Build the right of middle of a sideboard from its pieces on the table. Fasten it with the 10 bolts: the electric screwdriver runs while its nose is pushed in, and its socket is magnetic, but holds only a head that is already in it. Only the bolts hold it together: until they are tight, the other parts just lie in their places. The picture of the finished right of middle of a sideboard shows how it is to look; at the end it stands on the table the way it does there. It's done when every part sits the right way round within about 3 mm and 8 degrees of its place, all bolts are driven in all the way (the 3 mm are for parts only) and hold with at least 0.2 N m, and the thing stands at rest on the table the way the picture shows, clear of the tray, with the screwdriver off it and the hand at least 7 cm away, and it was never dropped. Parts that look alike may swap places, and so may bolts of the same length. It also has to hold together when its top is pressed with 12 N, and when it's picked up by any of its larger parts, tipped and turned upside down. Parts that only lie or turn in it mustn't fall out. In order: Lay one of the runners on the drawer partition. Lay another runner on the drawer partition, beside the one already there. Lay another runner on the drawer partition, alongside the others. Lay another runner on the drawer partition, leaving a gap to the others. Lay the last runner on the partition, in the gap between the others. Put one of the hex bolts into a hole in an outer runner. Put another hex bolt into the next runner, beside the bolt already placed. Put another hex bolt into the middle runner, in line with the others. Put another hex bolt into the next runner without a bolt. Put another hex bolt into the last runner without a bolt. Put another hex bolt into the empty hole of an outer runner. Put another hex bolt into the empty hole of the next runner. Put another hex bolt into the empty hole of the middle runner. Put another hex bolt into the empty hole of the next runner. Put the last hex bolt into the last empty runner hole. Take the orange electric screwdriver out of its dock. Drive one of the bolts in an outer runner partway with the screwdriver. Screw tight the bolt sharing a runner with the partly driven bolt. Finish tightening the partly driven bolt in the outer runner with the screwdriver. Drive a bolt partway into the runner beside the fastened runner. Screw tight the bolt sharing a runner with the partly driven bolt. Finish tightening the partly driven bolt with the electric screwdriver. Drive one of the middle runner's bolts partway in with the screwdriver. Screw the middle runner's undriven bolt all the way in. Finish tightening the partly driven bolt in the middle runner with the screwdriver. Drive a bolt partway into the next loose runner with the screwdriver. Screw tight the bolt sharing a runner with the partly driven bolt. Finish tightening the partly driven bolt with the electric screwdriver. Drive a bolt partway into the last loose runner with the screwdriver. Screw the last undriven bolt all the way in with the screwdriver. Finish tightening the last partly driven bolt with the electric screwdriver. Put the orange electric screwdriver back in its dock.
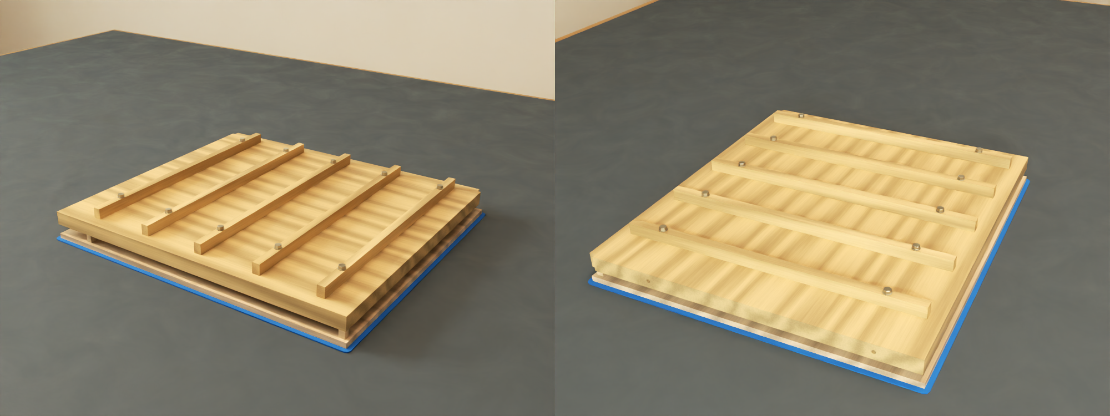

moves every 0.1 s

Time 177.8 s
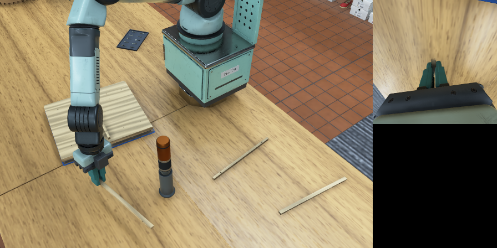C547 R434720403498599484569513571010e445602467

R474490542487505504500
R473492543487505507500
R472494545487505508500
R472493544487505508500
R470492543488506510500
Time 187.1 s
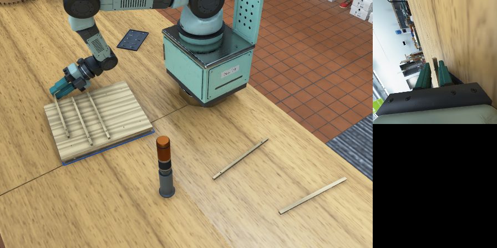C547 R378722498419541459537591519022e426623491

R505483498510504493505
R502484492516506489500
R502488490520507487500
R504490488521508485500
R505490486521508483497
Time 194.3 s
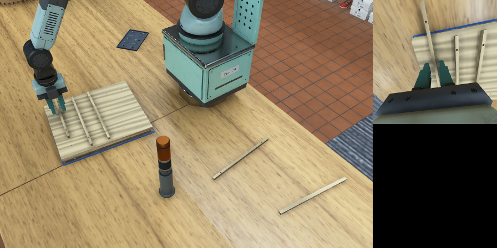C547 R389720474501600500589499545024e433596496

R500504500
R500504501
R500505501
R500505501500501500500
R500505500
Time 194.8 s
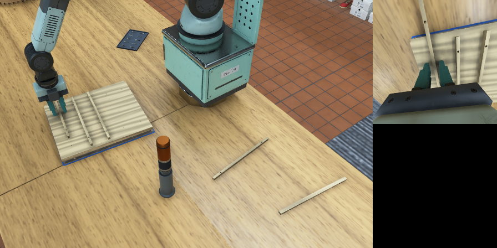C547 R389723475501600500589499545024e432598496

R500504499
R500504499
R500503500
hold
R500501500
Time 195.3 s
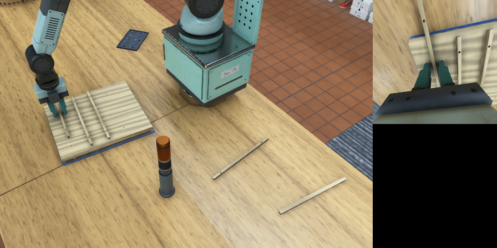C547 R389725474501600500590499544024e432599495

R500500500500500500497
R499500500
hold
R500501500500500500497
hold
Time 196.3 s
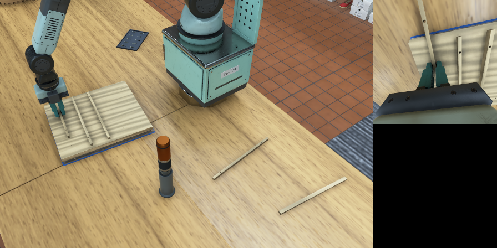C547 R388725474501600500590499544008e431600495

hold
R500500500500500500497
hold
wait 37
R501499499
R503494495
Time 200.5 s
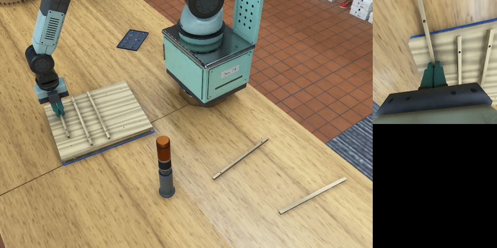C547 R389724474501600500590499544006e432600495

R506491488
R510493479
R513497474
R513499475500499500500
R511501478
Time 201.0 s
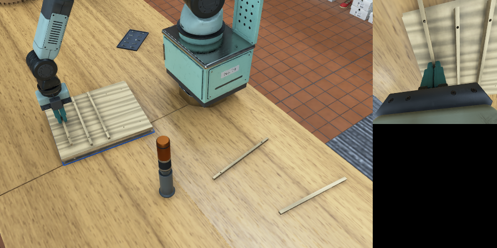C547 R394722463500600500589500545006e435597488

R507504485
R503507492
R501506497
R500504499
R499502500
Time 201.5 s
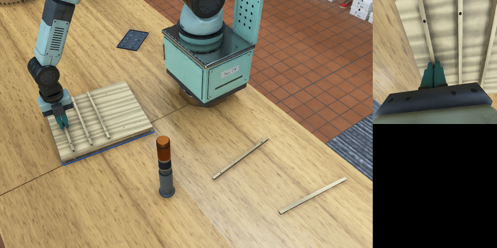C547 R396725459501600500589500545006e436599485

R499502500
hold
R500501500
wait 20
R500501500500500500508
hold
hold
hold
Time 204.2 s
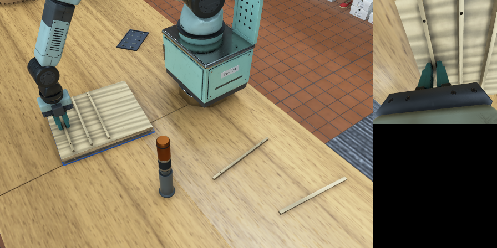C547 R395725459501600500589500545014e435600485

hold
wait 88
R501498500
R503490500
R507482498500498500500
R520482495500493500500
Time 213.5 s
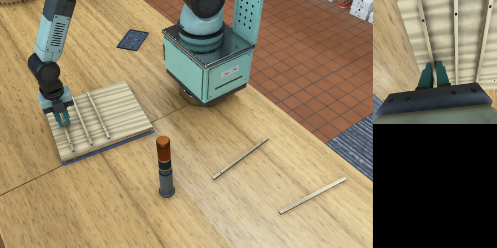C547 R398720459500600500588500547014e437596485

R535487493500487500510
R546490492500484500500
R548492492500484500500
R550493491500483499500
R551494492500482499500
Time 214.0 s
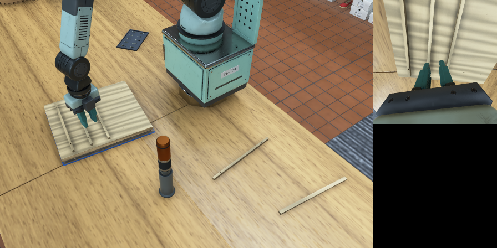C547 R423715454501600500570500571024e447584481

R552495491500482500500
R550497489500482500500
R550498489500482500500
R549499491500483499500
R551498490500482499500
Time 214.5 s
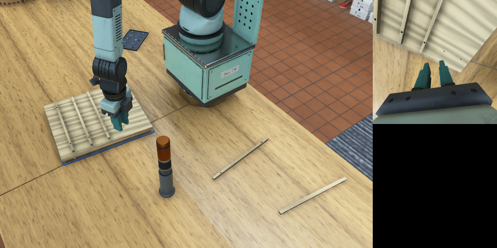C547 R450714449501600500543500590024e460578472

R551497490501482500500
R551498491501483500500
R550499491500483500500
R550501490500482500500
R550502489500482499500
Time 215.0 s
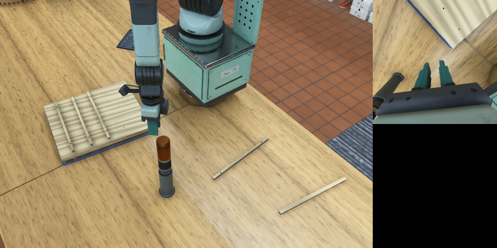C547 R477713443500600500510500599024e480574460

R551503489500483499500
R549504490500483500500
R550504489500482500500
R550505490500483500500
R551506490500483500500
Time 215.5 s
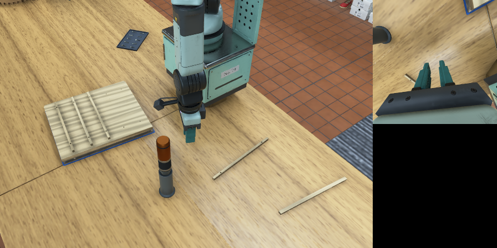C547 R504716437500600501478499598024e502576451

R552506490500482499500
R552507490500482499500
R550508491500483500500
R549509490500483500500
R545508490500484500500
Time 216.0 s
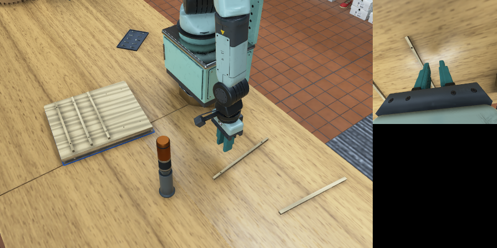C547 R531720431500600501448499585024e522581447

R539507492500486500500
R532506494500489499500e522508499
R521508497500493499500
R511510498499496500500
R504509498
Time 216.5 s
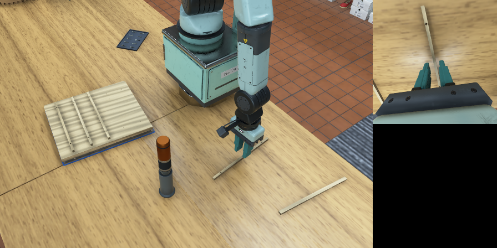C547 R544724429500600501435499576024e533586446

R501506499
R499503500
hold
hold
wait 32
R500501500
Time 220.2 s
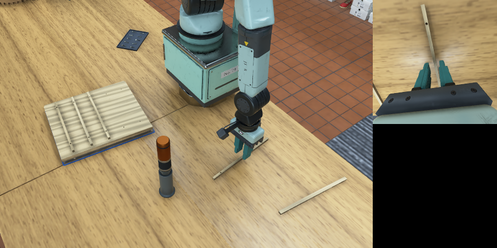C547 R543725429500600500436500577024e534587445

R501503500
R501504500
R500505500
R500505500
R500504500
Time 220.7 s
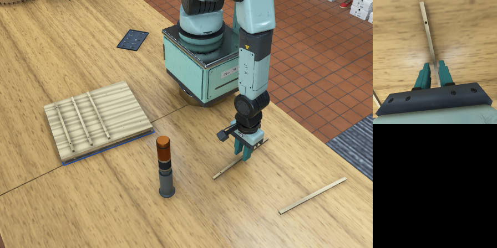C547 R544728429500600500436500577024e535589444

R500504500
R500505500
R500505500
R500505500
R500504500
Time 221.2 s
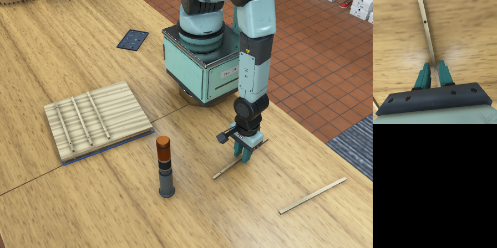C547 R544730429500600500436500577024e536591443

R500504500
R500504501
R500503501
hold
R500500500500500500497
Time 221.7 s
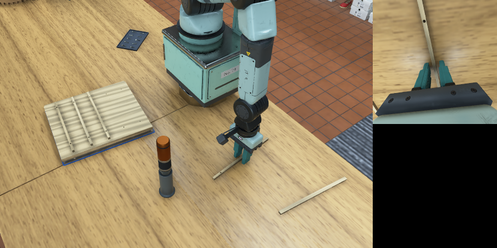C547 R544732429500600500436500577024e537593442

hold
R500500500500500500497
hold
R500500500500500500497
hold
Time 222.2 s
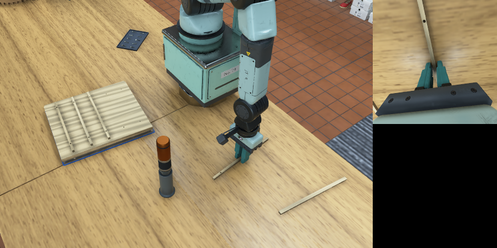C547 R544732429500600500436500577015e537593442

R500500500501500500497
hold
R500500500500500500497
hold
R500500500500500500497
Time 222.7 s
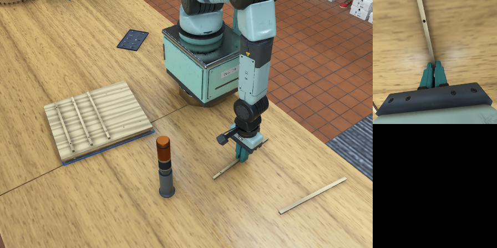C547 R544732429500600501436499577006e537593442

hold
hold
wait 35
R500495500
R499486500
R492479504500504500500
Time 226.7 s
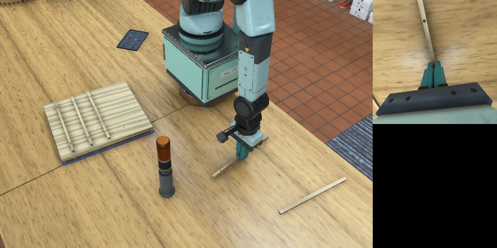C547 R543728429500600501436499577006e535590443

R480475511500510500500
R470477517500516500500
R463480519500520500500
R459482519500523500500
R455483517500524500500
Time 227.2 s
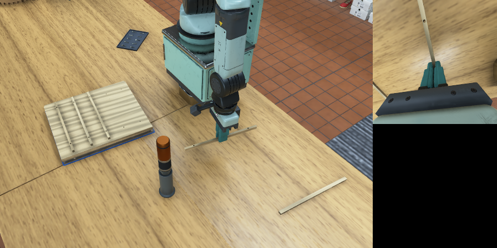C547 R525716439500600500466500594006e524578450

R454485513500524500500
R451486511501525500500
R450488510501524500500
R450491511500524500500
R449493513500524500500
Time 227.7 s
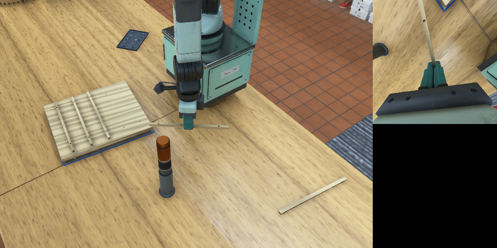C547 R498710445501600500512500599006e501571456

R449495516500523501500
R452497519500521501500
R453499522500521500500
R455500524500521500500
R455501526501520500500
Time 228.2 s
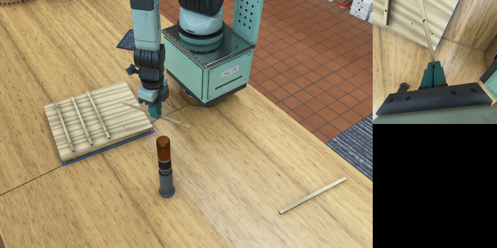C547 R472709457501600500550500587006e480569466

R458503528501520500500
R460504532500521501500
R464505536500522501500
R470507539500522500500
R477508538500520500500
